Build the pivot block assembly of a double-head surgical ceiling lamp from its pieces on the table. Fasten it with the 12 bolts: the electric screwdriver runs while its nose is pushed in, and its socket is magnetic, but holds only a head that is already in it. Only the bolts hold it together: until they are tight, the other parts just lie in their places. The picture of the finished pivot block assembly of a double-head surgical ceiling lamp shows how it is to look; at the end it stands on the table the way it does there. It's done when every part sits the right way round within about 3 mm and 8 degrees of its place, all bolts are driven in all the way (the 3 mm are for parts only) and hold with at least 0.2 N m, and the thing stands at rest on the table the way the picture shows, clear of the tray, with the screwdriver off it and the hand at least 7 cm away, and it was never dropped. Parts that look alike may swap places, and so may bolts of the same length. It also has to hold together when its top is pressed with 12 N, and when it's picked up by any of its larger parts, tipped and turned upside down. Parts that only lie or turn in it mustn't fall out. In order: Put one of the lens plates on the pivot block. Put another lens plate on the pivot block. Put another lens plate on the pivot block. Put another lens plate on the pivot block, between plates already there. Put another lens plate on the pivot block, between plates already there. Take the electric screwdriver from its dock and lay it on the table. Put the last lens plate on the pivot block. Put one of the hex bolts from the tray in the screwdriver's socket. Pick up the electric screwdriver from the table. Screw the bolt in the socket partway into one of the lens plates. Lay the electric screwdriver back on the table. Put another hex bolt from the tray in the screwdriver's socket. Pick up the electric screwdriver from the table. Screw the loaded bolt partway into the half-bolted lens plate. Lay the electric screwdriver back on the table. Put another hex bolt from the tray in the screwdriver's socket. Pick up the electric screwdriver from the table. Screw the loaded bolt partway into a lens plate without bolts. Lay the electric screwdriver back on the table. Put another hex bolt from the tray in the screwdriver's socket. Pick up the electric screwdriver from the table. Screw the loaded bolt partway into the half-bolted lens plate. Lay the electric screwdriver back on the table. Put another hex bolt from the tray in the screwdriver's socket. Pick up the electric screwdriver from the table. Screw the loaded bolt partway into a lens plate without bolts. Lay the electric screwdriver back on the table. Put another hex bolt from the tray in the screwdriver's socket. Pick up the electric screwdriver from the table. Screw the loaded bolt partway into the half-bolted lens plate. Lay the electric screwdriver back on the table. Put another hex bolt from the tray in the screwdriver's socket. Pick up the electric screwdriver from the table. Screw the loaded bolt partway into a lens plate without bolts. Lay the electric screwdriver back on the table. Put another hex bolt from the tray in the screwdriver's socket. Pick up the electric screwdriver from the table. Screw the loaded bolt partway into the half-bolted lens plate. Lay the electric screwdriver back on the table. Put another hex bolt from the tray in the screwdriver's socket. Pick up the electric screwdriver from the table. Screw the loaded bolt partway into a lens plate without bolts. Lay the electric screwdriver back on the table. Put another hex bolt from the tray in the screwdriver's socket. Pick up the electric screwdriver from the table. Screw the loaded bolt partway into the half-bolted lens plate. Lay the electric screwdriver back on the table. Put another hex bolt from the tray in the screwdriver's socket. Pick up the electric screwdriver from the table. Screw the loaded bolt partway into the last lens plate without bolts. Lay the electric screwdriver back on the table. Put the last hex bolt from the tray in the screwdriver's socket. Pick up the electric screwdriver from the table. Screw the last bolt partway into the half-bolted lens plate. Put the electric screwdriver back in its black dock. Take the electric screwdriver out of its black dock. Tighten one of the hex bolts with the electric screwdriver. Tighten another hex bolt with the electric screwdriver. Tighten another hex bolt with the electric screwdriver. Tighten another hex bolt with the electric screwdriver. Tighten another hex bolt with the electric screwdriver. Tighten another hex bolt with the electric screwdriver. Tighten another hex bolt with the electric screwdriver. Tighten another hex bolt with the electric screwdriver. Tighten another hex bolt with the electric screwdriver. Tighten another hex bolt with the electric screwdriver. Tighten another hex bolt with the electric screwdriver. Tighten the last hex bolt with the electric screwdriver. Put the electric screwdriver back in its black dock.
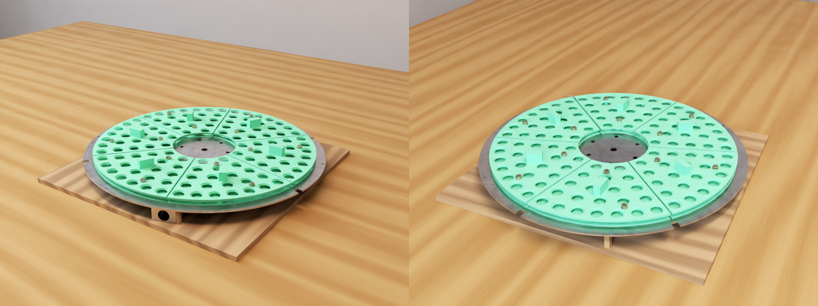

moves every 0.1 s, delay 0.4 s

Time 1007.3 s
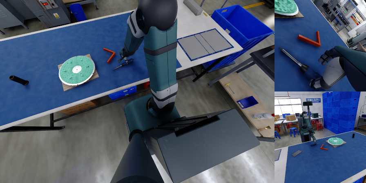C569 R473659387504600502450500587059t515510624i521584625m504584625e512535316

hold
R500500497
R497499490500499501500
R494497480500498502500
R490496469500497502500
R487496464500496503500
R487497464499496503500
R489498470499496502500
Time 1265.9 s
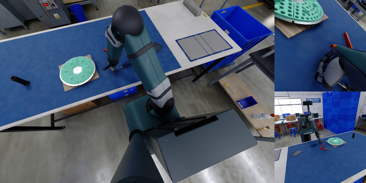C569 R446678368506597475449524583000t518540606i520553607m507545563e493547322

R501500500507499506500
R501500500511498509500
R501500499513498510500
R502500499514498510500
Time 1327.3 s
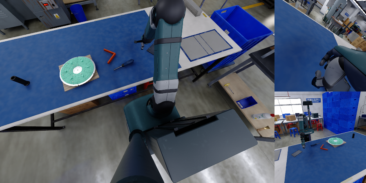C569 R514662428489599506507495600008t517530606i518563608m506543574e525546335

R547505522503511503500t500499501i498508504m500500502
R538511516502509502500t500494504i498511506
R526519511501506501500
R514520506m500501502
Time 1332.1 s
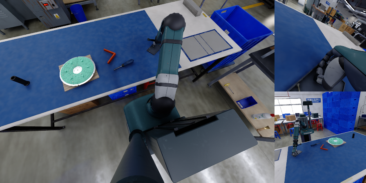C569 R544678450483598515536492593000t518537604i519558606m506544570e539567352

Rt500502502i500497502m500500508
R500501500
Rt499504500i500496500
R501499500t500504500i501496499
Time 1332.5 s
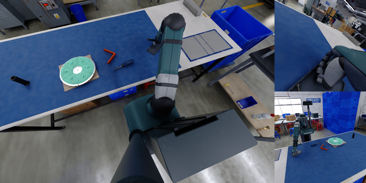C569 R544678450483598515536492593000t518538604i519556606m506544566e539567352

Rt500500499i501498499
R500502500t501502498i501496498m500500497
Rt500503497
Ri500496498m500500497
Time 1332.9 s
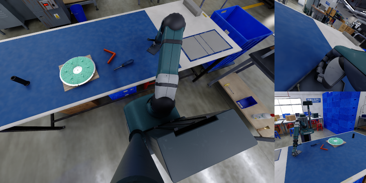C569 R544678450484597515536492593000t518540606i519554608m507544574e539567352

Rm500500497
Rm500500497
R500498500m500500497
R500495500m500500497
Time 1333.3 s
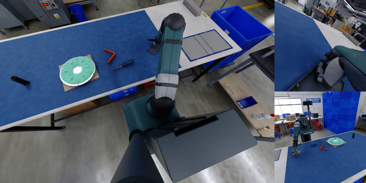C569 R544678450484597515536492593000t518540606i519553608m507544572e539567352

R500493500t501504498m500500497
R500493500m500500497
Rm500500497
Rm500500497
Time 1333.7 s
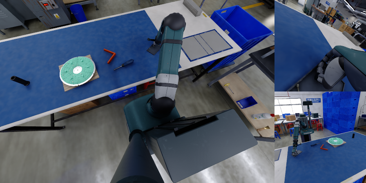C569 R544678450484598515536492593000t517540606i519552608m507544569e539567352

hold
Rm500501498
R500499500
hold
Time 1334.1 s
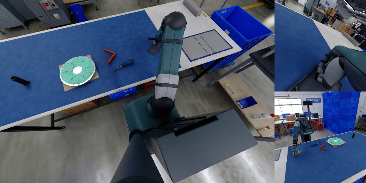C569 R544676450484597515536492593000t517540606i519552608m507544565e539566351

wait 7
R500501498
R501502493
R502504491
R502507494
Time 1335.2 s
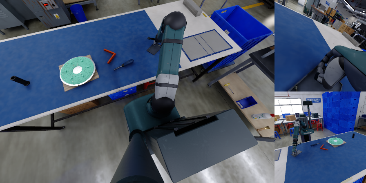C569 R544675450484598515536492593000t518540606i519552608m507545563e539566351

R501507499
hold
hold
hold
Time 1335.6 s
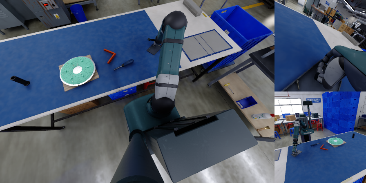C569 R545677447484598515536492593000t518540606i519552608m507545563e539565351

hold
hold
hold
Rt501504498i501498499
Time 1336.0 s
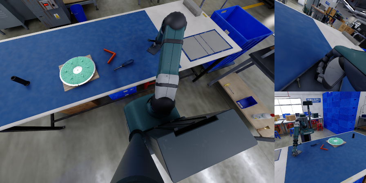C569 R545678447484598515536492593000t518540606i519552608m507545563e539566351

Rt500502499i500499499
Rt500499500i500501500
Rt500497500i499503500
Rt500494501i499505500
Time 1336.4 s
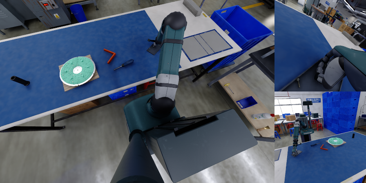C569 R545678447484598515536492593000t518540606i519552608m507545563e539566351

Rt500496500i499506500m500499504
Rt500497500m500499506
Rt500498500
Ri500501500m500500506
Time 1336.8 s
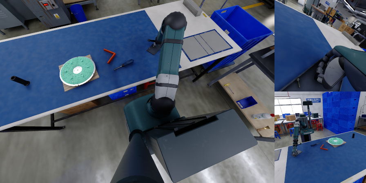C569 R545678447484598515536492593000t518538606i519554608m507545563e539566351

R500500499m499500506
R500499499t500499501
R500497500
R500495500
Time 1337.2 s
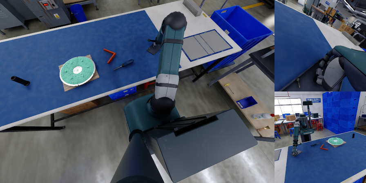C569 R545678447484598515536492593002t518535606i518559608m507544568e539566351

R501492500m500500501
R501488499500501500500t500501500
R504487496
R508489492500502500500
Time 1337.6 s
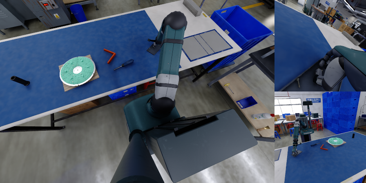C569 R545677447484598515536492593003t518534607i518560608m506544573e539565351

R509491492
R507494494500501500500
R504497497500501500500
hold
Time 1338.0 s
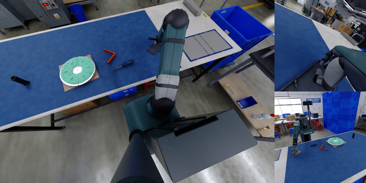C569 R546673446484598515537492593002t518534607i518560608m506543574e539562349

hold
hold
hold
hold
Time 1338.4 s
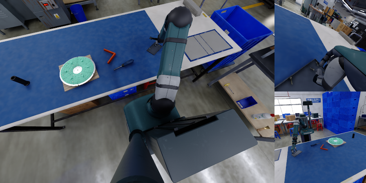C569 R548671444484597516538492592002t518535607i518560608m506543574e540559347

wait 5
R500500500500499499500
R497503503498495496500
R493507506496491494500
R491511508496489492500
R492511508496489492500
R494512506497492495500
R497511503
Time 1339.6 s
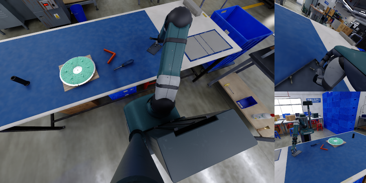C569 R548671444486598514535492593002t518535607i518560608m506543574e540560347

R499510500
R500506500
R500503500
R500503500500500500500t500499500
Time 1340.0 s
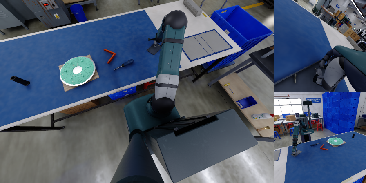C569 R545676447494600507521495598002t518535607i518560608m506543574e539565350

hold
hold
Rt500499501
hold
Rt500499502
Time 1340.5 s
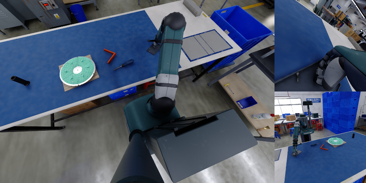C569 R545678447494600507520495598002t518535605i518560608m506543574e539566352

hold
Rt500501500i500498499
R500503499t500502499i500497498m500500497
Rt500503499i500496499
Rt500503499i500497499m500500497
Rm500500497
Rt500502500i500498499m500500497
Rm500500497
Rm500500497
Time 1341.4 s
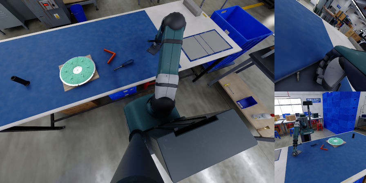C569 R545679447494600507520495598000t518537604i519556607m506543571e539566352

Rt500501500i500499500m500500497
Ri500499500m500500497
Rm500500497
Rt500501500i500499500m500501498
Rt500501501
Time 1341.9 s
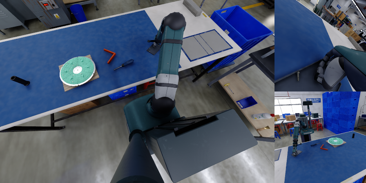C569 R545679447494600507520495598000t518539604i519555606m506543567e539567352

Rm500501500
Ri500499500
Rt500502500i500498500
hold
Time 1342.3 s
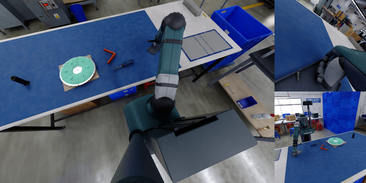C569 R545679447494600507521495598000t518540604i519554606m506544564e539567352

Rm500500499
hold
hold
hold
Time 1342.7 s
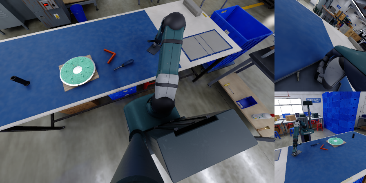C569 R545679447494600507521495598000t518540604i519554606m506545564e539567352

R500500500i500498499
R500497500
R500494500
R500492500t500503499
R500494500
hold
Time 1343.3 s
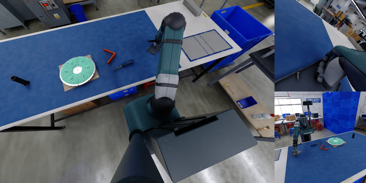C569 R545679447494600507521495598000t518540605i519554606m506545563e539566351

R500499500i501497499
hold
hold
Rt501503499
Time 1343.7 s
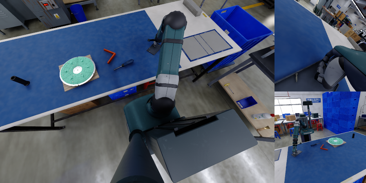C569 R545676447494600507521495598000t518541605i519554607m506545563e539565351

hold
hold
Ri500497498
hold
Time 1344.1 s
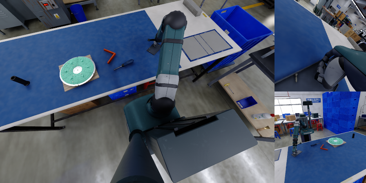C569 R545676447494600507521495598000t517540605i520554607m506545563e539565350

R500494500
R500485500
R493473498500499500500
R483464495500497500500
